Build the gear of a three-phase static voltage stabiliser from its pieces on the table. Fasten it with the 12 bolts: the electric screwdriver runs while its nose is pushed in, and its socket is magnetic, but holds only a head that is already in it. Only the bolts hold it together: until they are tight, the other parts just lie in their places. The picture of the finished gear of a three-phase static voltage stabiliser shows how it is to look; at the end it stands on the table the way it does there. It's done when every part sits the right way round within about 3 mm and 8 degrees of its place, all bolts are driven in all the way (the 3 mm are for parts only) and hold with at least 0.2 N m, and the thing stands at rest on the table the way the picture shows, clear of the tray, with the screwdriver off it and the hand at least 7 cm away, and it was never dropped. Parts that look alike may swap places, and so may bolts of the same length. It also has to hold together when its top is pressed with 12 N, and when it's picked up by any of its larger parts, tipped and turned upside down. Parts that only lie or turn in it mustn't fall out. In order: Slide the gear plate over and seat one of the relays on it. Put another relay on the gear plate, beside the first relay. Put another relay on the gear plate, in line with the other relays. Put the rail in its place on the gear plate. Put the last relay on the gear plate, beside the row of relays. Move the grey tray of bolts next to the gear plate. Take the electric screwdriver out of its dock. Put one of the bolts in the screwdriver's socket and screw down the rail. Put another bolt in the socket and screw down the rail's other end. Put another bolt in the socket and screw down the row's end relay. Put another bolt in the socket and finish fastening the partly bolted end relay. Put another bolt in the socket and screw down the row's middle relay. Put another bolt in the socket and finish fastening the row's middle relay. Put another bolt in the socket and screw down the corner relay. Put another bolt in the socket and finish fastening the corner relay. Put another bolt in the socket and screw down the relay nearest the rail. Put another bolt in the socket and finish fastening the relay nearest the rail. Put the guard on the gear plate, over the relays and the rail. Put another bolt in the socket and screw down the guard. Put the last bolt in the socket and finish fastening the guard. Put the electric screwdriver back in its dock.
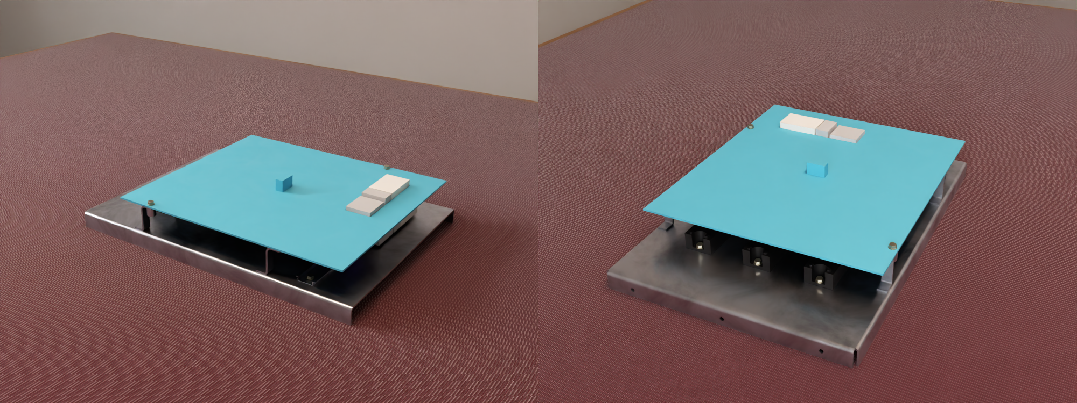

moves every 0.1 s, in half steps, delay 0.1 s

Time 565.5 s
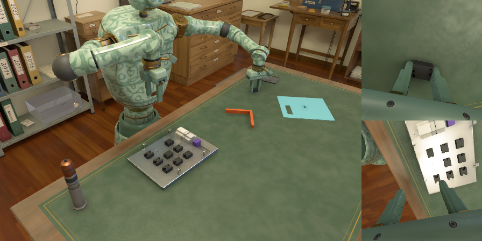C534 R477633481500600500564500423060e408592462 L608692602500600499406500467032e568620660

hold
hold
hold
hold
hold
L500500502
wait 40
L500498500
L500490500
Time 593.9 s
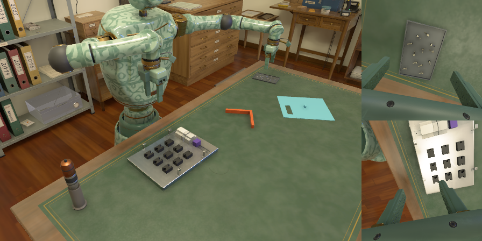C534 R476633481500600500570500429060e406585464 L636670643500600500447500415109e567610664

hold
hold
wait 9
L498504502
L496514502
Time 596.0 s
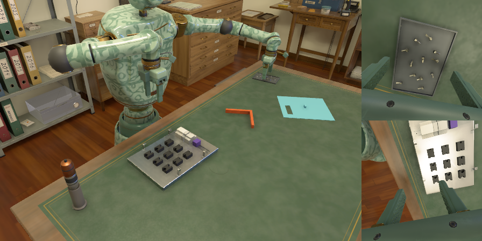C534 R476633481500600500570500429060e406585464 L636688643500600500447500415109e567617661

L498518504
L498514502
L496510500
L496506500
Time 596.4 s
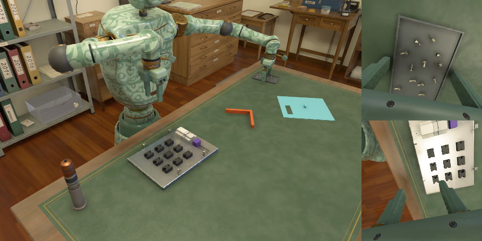C534 R476633481500600500570500429060e406585464 L635692643500600500447500415109e567618661

hold
hold
L500498500500500500460
L500498500500500500460
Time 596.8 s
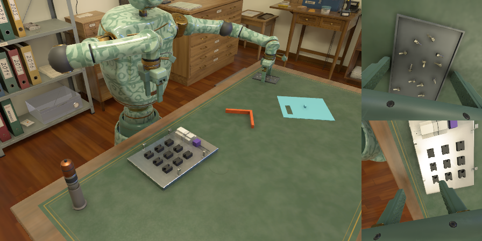C534 R476633481500600500570500429060e406585464 L635692643500600500447500415104e567618661

L500500500500500500460
L498500498498500500490
L498500498498500500490
L498500498498500500490
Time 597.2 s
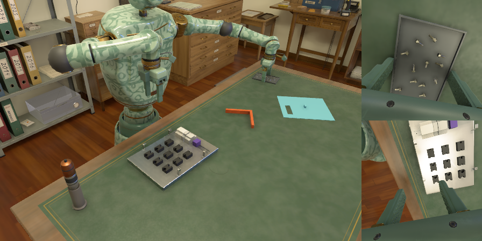C534 R476633481500600500570500429060e406585464 L635692644500600500447500415096e567618661

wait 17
L498494498
L498482498
L498462498
L498434500500500500500
L496414498
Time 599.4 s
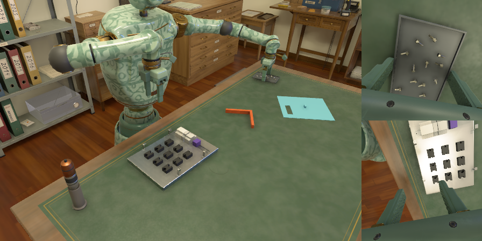C534 R477633481500600500570500429060e406585464 L635687643500600500447500415096e567615663

L495414494
L483430483
L467452463
L452470448
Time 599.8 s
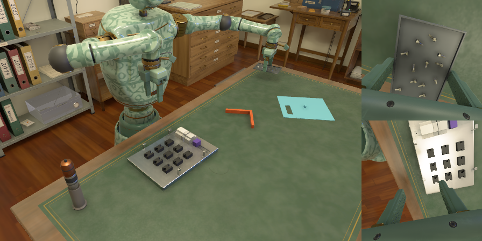C534 R477633481500600500570500429060e406585464 L632672640500600500447500415096e565610668

L443480441
L439486437
L437488433
L436490429e498492502
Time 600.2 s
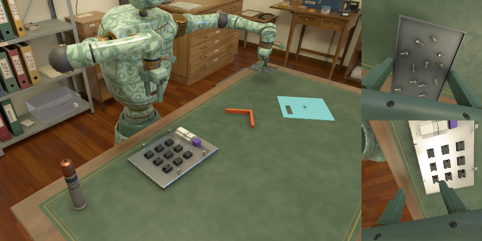C534 R477633481500600500570500429060e406585464 L620670627500600500447500415096e562609672

L434492428
L432492426
L430494424
L430494422
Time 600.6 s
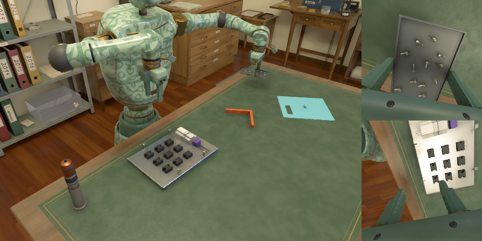C534 R476633481500600500570500429060e406585464 L605669611500600500447500415096e563609670

L426492424
L426490426e519504467
L428494426
L430494426
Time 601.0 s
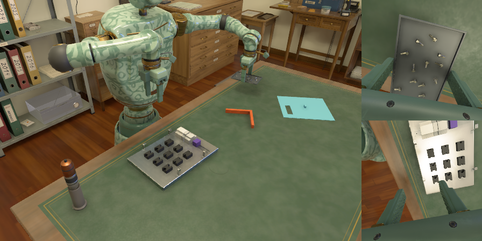C534 R476633481500600500570500429060e406585464 L589669595500600500447500415096e567611662

L431492430
L431490432
L427490430
L428492426e522508428
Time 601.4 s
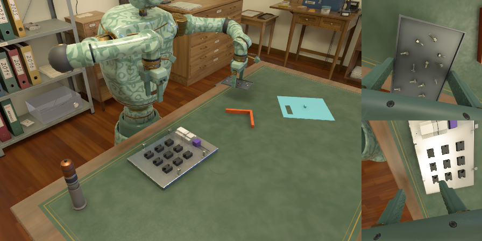C534 R476633481500600500570500429060e406585464 L574669579500600500447500415096e572614650

Re500494502 L430492422
L432492424
R498496502 L432492428
L431494430
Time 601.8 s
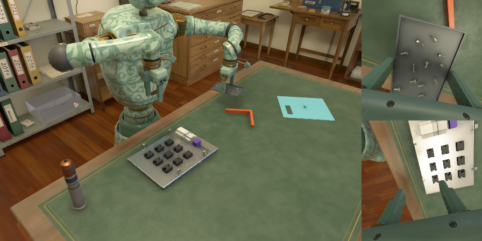C534 R476633481500600500570500429060e406584464 L558669563500600500447500415096e574616631

L434494428
L433494430
L433498430
L437502431
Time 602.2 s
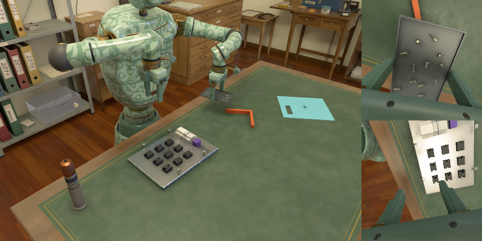C534 R476633481500600500570500429060e406584464 L543669547500600501447500415096e572619611

L439506435
L446510446
L454516454
L465526465
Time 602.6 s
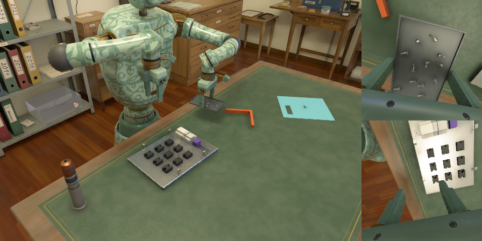C534 R476633481500600500570500429060e406584464 L530673534500600501447500415096e565622595

L476538476
L487546487
L496550498
L502546504
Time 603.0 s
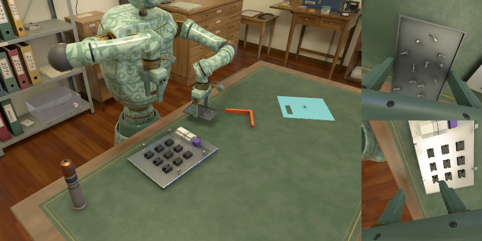C534 R476633481500600500570500429060e406584464 L526683529500600500447500415096e562629592

L504536504
L502524500
L500512500
L498504502
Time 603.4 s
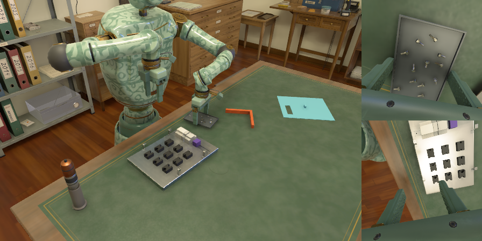C534 R476633481500600500570500429060e406584464 L526691529500600500447500415096e560633593

L500500502
hold
hold
hold
hold
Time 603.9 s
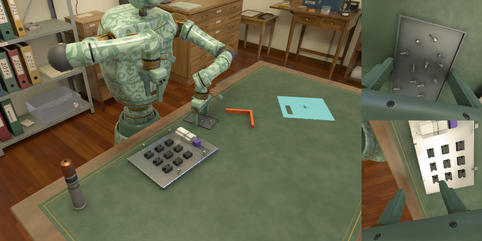C534 R476633481500600500570500429060e406584464 L526692529500600500447500415096e560633592

hold
hold
hold
hold
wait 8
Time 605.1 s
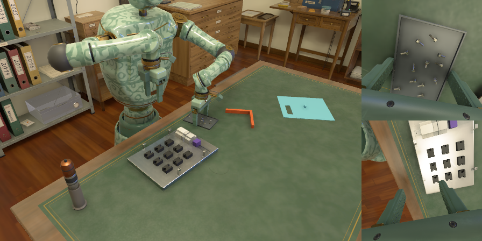C534 R476633481500600500570500429060e406584464 L526692529500600500447500415096e560633592

hold
hold
hold
hold
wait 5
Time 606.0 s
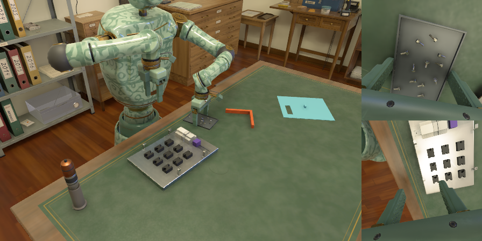C534 R476633481500600500570500429060e406584464 L526692529500600500447500415096e560633592

hold
hold
hold
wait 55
L500498502
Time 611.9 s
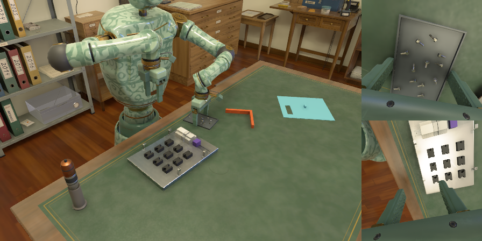C534 R476633481500600500570500429060e406584464 L526692529500600500447500415096e560633593

L500500502
L500502502
hold
hold
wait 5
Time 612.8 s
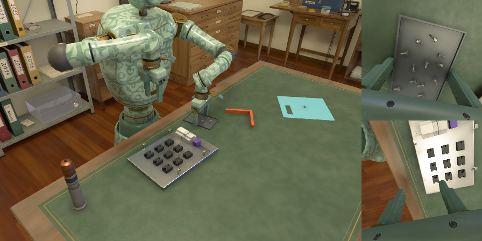C534 R476633481500600500570500429060e406584464 L526692529500600500447500415096e560633593

hold
hold
hold
hold
hold
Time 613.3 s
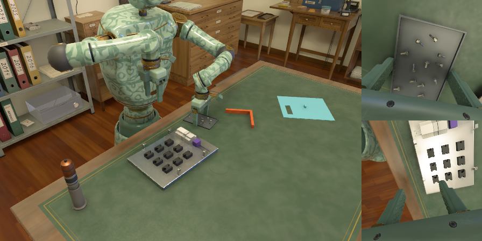C534 R476633481500600500570500429060e406584464 L526692529500600500447500415096e560633593

hold
hold
hold
hold
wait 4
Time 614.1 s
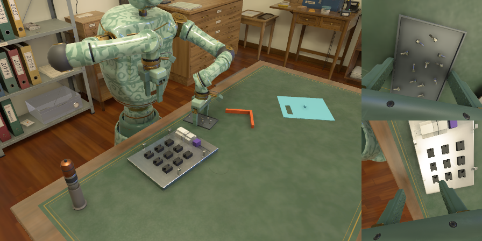C534 R476633481500600500570500429060e406584464 L526692529499600500447500415096e560633593

hold
hold
hold
hold
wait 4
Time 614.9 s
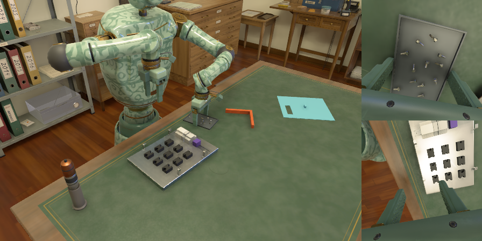C534 R476633481500600500570500429060e406584464 L526692529499600500447500415096e560633593

hold
hold
hold
hold
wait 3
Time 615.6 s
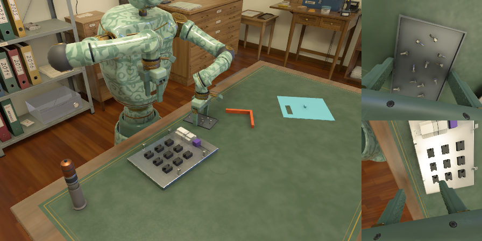C534 R476633481500600500570500429060e406584464 L526692529499600500447500415096e560633593

hold
hold
hold
hold
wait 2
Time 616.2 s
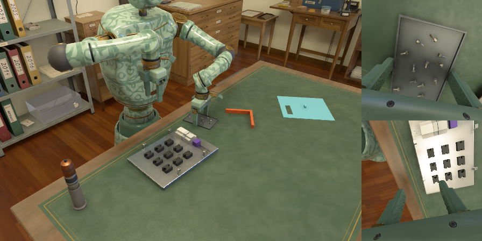C534 R476633481500600500570500429060e406584464 L526692529499600500447500415096e560633593

hold
hold
hold
hold
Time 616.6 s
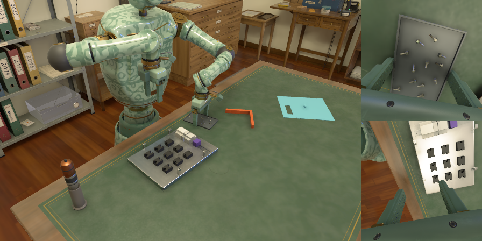C534 R476633481500600500570500429060e406584464 L526692529499600500447499415096e560633593

R496500498500500500504 L500506502500500500514
R489500489
R478500474500502500500 L500500502
R466498453 L500488500
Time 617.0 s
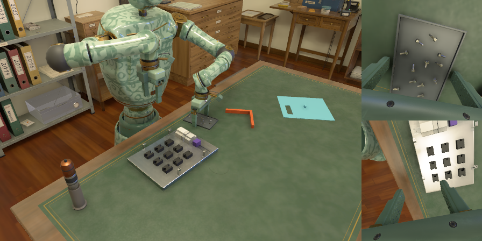C534 R474633478500600500570500428064e402585465 L526692529500600500447500415110e560633593

R453498438500502500505 L500468498500500500500
R443498431498504500500 L500442500
R438498429 L502426506500500500496
R438496425500502502500 L503420512
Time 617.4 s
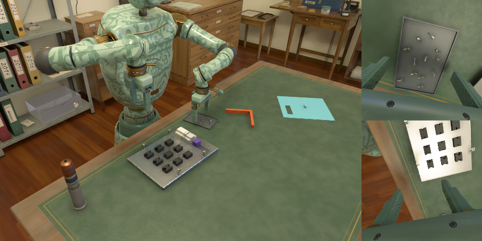C534 R462633463501600500568499427069e390589467 L526681529500600500447499415108e563626592

R440496423500504502503 L508424521500500500479
R442492423 L525430534
R444490425498502502500 L538438547502500500481
R446494427498504502500 L544442558
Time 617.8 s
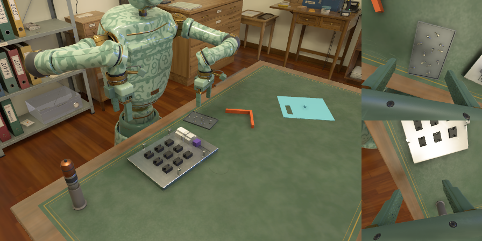C534 R449631446500600500567500425072e382592470 L531665536500600499447499415068e568617599

R446498425 L545442566502500500492
R444498425498504500500 L545442568
R444498425 L547444570
R444498427498502502500 L548448572
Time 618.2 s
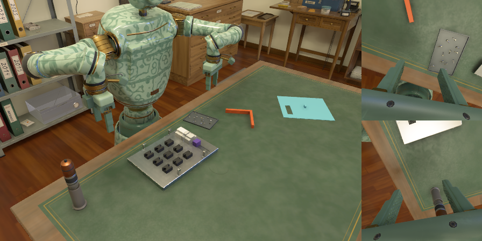C534 R436631430501600500565500424072e379594471 L542653551500600499447499415060e574608615

R444498427498504502500 L549448570
R442498425 L547444568
R444498425498502502500 L543442564
R446496427498504502500 L541442562
